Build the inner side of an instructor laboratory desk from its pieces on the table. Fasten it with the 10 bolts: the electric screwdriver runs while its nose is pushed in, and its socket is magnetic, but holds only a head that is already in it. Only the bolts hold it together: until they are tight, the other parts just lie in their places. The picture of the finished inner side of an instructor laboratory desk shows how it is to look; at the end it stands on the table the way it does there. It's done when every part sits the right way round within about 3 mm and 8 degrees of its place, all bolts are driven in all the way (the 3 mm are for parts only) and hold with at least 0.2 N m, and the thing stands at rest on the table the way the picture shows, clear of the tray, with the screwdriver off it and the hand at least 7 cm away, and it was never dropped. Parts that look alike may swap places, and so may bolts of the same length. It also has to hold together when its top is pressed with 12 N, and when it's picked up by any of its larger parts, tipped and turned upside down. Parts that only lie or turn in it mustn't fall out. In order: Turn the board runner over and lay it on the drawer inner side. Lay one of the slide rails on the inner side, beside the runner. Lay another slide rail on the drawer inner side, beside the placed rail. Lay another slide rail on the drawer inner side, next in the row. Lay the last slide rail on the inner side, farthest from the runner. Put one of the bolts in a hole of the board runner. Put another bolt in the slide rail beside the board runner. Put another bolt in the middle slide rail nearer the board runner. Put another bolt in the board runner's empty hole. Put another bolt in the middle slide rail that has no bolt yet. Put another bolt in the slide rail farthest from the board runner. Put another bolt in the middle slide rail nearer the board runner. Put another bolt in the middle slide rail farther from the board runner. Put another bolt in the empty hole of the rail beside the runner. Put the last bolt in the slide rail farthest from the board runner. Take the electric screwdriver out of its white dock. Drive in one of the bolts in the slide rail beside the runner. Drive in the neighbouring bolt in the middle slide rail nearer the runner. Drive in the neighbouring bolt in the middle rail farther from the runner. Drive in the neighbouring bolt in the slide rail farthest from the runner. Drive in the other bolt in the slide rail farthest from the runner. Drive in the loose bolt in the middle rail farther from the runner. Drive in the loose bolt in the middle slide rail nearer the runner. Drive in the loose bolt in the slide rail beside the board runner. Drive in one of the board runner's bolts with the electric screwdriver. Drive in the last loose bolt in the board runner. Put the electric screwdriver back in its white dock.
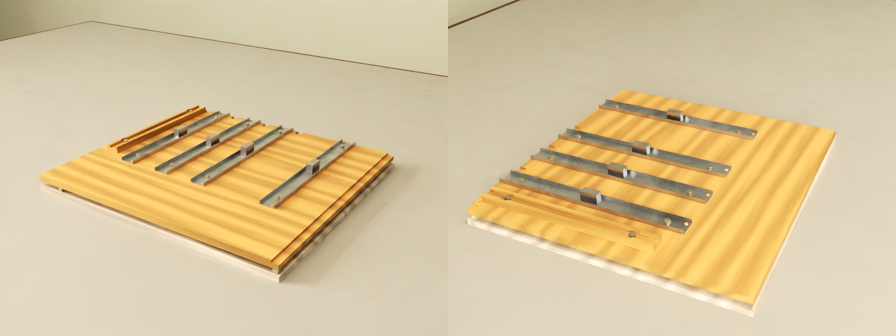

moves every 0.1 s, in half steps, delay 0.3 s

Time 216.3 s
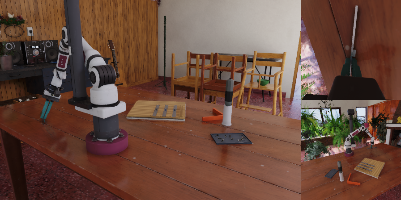C517 R357620550463591481580542542004

R500492486523500457500
R500498486525498455500
R500498486524498453500
R498498486524500453500
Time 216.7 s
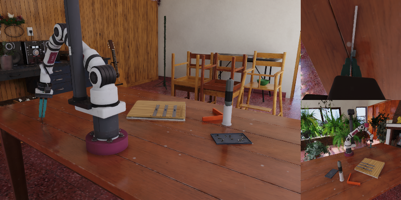C517 R357617547486599492588516545004

R498496486525500457500
R498498486525500459500
R500506488523500461500
R500514488520500463500
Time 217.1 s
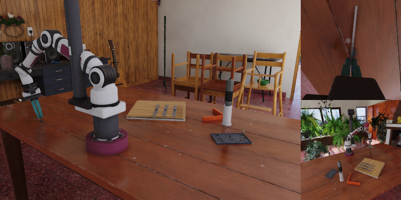C517 R357616544516598507587483546004

R500518488518498465500
R499516490513500474515
R499510494506500487510
hold
